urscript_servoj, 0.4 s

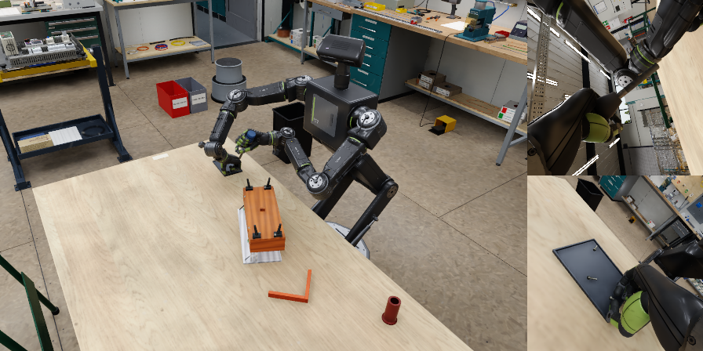R joints 80 32 -106 71 104 -102 -157, 428 -253 -2, -4 -1 -100, -96 -29 4, 1, tips 18 35 106, 19 58 108, 7 44 74, -10 41 66, -22 39 60. L joints 52 6 -82 115 -34 -85 5, 474 -86 225, 93 32 -21, -37 88 -31, 0, tips 16 -43 124, 17 -53 123, 6 -42 78, -10 -38 75, -23 -36 72. Torso joints 367. Base. Camera 1193 1204 1103, -45 -69 -56, -84 54 2
servoj([1.3878, 0.5499, -1.8556, 1.2476, 1.8111, -1.7865, -2.7355]) # right
rq_move(253) # right
set_thumb([0.018, 0.035, 0.106]) # right
set_index([0.019, 0.058, 0.108]) # right
set_middle([0.007, 0.044, 0.074]) # right
set_ring([-0.010, 0.041, 0.066]) # right
set_little([-0.022, 0.039, 0.060]) # right
servoj([0.9046, 0.1028, -1.4304, 2.0075, -0.5992, -1.4776, 0.0790]) # left
rq_move(255) # left
set_thumb([0.016, -0.043, 0.124]) # left
set_index([0.017, -0.053, 0.123]) # left
set_middle([0.006, -0.042, 0.078]) # left
set_ring([-0.010, -0.038, 0.075]) # left
set_little([-0.023, -0.036, 0.072]) # left
set_torso([0.367])
set_base([0.000, 0.000, 0.0000])

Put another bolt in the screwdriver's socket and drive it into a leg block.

servoj([1.3856, 0.5479, -1.8571, 1.2445, 1.8106, -1.7869, -2.7380]) # right
rq_move(255) # right
set_thumb([0.018, 0.040, 0.106]) # right
set_index([0.019, 0.051, 0.108]) # right
set_ring([-0.010, 0.040, 0.066]) # right
servoj([0.9046, 0.1012, -1.4263, 2.0095, -0.5929, -1.4796, 0.0771]) # left
set_thumb([0.018, -0.057, 0.119]) # left
set_index([0.019, -0.041, 0.118]) # left
set_middle([0.006, -0.043, 0.074]) # left
set_ring([-0.010, -0.041, 0.066]) # left
set_little([-0.021, -0.039, 0.060]) # left
set_base([0.000, 0.000, 0.0001])
